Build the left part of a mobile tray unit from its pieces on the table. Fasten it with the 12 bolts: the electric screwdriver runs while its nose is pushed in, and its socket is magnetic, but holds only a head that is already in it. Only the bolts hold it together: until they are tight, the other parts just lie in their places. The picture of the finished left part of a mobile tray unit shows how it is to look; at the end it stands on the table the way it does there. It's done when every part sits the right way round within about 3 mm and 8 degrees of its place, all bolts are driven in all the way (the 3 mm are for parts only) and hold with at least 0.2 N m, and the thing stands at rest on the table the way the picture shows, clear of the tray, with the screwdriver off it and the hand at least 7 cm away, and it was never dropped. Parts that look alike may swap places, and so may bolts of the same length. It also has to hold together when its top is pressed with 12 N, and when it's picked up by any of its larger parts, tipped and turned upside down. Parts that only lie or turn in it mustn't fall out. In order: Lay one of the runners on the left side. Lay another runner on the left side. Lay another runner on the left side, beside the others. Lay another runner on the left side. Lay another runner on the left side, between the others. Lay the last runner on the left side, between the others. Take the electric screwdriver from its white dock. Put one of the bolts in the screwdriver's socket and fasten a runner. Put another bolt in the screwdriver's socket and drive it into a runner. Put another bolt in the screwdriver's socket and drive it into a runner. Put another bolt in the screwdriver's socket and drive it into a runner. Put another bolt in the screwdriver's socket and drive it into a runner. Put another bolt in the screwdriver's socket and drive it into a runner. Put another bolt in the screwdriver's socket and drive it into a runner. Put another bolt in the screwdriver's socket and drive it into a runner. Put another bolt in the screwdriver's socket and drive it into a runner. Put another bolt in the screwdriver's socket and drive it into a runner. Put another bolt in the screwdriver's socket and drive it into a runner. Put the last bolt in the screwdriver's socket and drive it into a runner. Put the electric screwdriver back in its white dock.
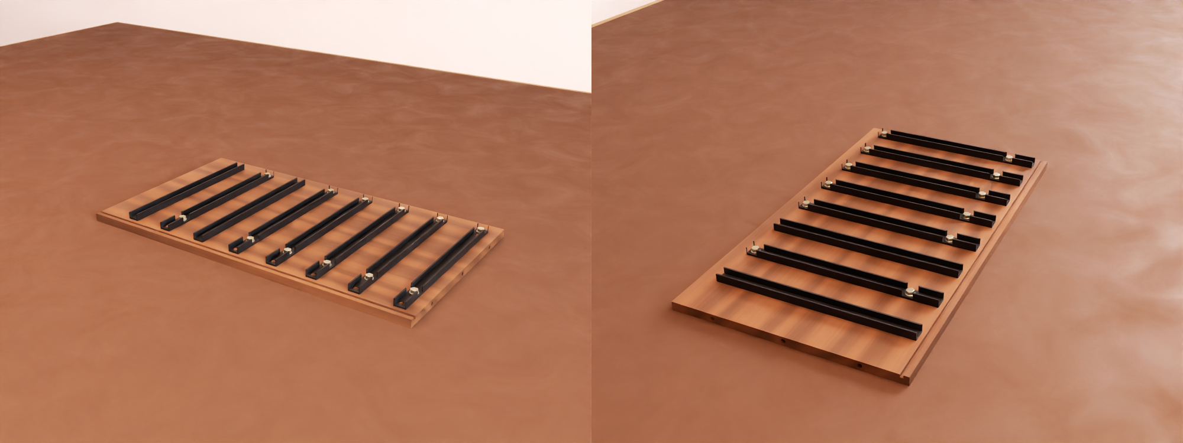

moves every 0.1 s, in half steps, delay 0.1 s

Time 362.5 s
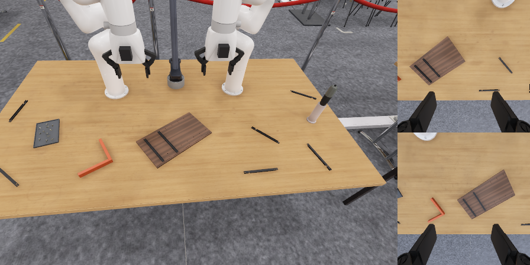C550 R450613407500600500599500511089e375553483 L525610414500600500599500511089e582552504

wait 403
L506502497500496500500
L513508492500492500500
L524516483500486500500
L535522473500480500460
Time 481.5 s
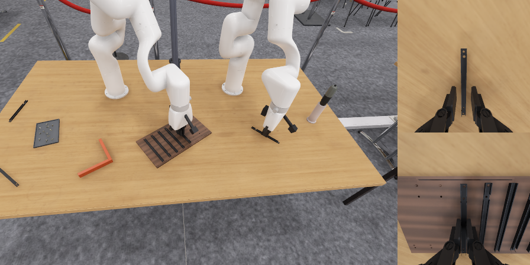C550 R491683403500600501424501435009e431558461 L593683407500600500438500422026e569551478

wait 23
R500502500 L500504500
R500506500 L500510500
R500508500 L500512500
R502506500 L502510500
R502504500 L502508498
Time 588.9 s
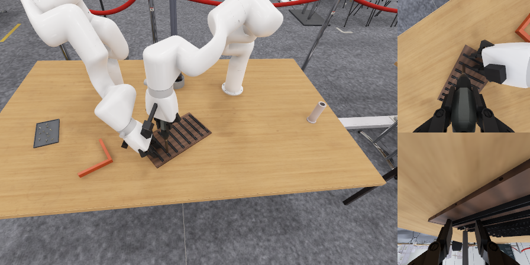C550 R467684375556583495508501600041e396561436 L478642375499600500407499537029e555565448

R499512504
hold
R499512504500500502500
hold
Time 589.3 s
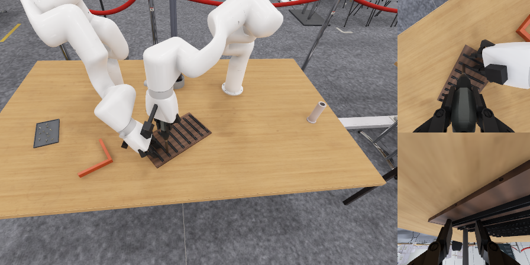C550 R467684375556583495508500600041e396561436 L478643375499600500407499537029e555565448

R499512504500500502497
R499512504500500500496
R499512504500500500508
hold
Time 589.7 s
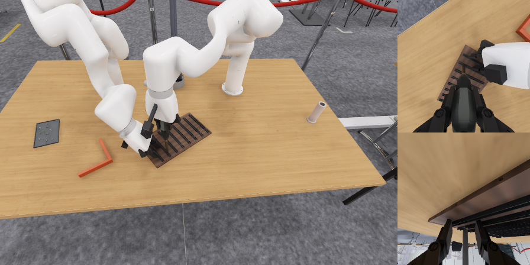C550 R467684375556583495508500600040e396560437 L478643375499600500407499537029e555565448

hold
hold
hold
hold
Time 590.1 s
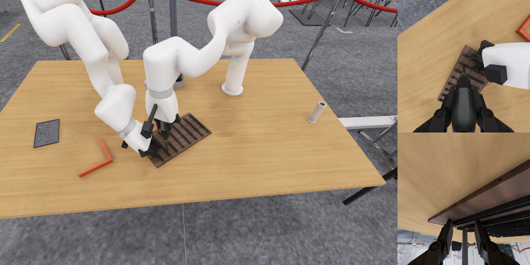C550 R467684376556583495508500600039e396560436 L478643375499600500407499537029e555565448

hold
hold
R498512502500500500503
hold
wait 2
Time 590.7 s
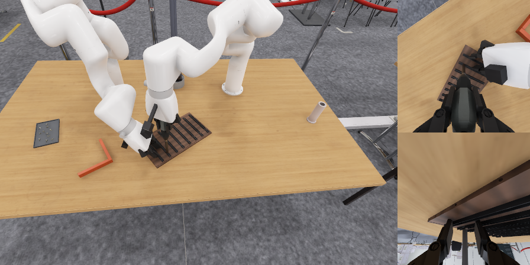C550 R467684376556583495508501600042e396561436 L478643375499600500407499537029e555565448

R499508504502500502494
hold
hold
hold
